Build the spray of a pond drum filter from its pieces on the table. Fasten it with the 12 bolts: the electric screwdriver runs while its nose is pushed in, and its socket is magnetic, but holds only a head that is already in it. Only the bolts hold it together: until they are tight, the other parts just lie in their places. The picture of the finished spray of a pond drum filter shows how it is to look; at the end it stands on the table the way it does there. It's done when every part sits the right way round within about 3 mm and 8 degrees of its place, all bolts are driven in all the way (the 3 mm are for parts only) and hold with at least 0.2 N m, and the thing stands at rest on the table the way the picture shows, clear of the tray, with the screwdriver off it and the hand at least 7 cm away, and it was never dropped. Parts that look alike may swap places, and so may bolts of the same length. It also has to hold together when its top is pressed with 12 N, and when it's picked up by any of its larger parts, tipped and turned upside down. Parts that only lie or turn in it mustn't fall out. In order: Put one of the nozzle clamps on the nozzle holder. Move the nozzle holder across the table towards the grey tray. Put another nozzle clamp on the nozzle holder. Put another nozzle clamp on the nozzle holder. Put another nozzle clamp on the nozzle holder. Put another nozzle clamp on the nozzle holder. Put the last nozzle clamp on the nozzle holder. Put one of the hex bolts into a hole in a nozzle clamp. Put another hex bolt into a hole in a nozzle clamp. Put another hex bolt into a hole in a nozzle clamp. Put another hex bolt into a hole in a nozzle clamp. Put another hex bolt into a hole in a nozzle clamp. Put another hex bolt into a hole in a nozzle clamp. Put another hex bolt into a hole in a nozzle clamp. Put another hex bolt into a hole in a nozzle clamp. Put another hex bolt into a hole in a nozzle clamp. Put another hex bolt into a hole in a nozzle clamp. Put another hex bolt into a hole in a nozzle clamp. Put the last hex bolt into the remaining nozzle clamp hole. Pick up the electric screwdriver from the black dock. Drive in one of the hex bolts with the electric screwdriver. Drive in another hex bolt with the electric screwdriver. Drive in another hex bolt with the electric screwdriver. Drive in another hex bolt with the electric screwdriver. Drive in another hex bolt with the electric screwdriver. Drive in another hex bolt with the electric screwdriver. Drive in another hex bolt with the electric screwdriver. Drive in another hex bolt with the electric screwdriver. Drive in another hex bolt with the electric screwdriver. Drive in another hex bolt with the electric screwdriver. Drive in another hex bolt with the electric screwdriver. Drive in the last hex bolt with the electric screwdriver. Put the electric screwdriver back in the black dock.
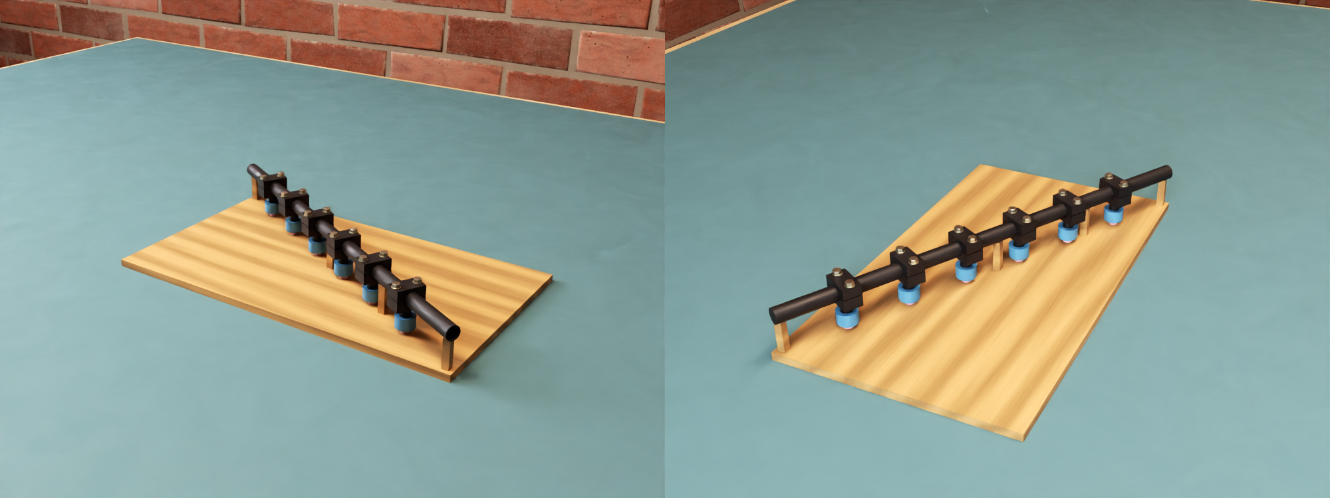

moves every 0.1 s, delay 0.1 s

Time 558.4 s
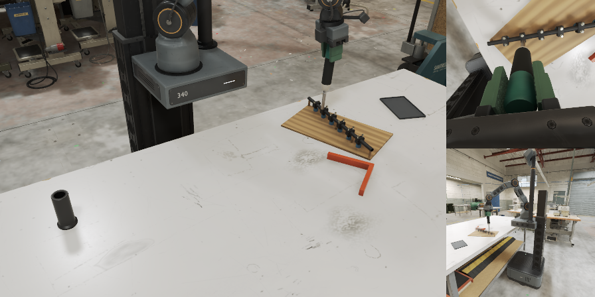C535 R585629564516598507537501407031e506537576

hold
hold
hold
hold
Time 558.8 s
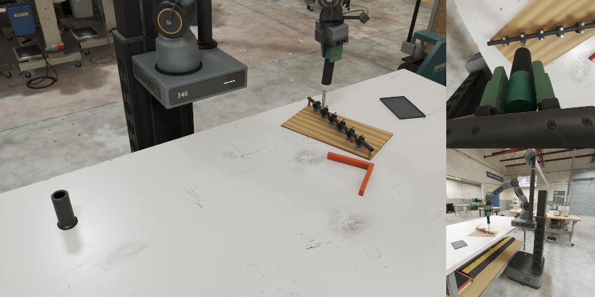C535 R585629564516598507537501407031e506537576

hold
hold
hold
hold
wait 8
